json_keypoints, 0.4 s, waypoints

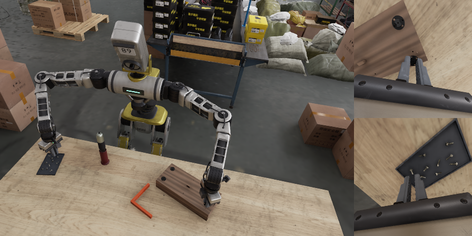R 354 -394 39, -3 -6 -100, 97 -24 -1, 10. L 486 475 98, 0 0 -100, 88 48 0, 14. Base. Camera 1074 384 1077, -75 -11 -65, -20 98 7
{"right": {"points": [357.2, -386.7, 158.4, 339.4, -390.7, 38.9, 368.8, -397.8, 38.6]}, "left": {"points": [485.4, 475.4, 217.7, 500.7, 483.7, 97.8, 470.8, 467.3, 97.7]}, "base": [0.0, 0.0, 0.000]}

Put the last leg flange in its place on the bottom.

{"right": {"points": [357.5, -386.2, 156.3, 339.9, -390.1, 36.7, 369.4, -397.2, 36.5]}, "left": {"points": [485.3, 475.2, 217.9, 500.1, 483.1, 97.9, 471.3, 467.2, 97.8]}}
